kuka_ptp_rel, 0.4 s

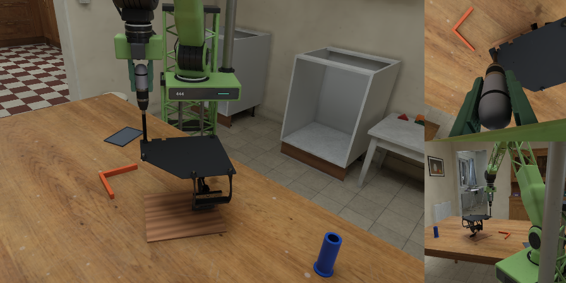R joints 16 27 105 0 47 -13, 766 -195 351, 1 0 -100, 5 100 0, 32. Torso joints 651. Base. Camera 1568 -140 643, -86 15 -48, 14 99 5

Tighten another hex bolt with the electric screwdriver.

PTP_REL {A1 -0.17, A2 0.65, A3 -0.34, A4 -0.44, A5 0.44, A6 0.42}
GRIP(0.0)
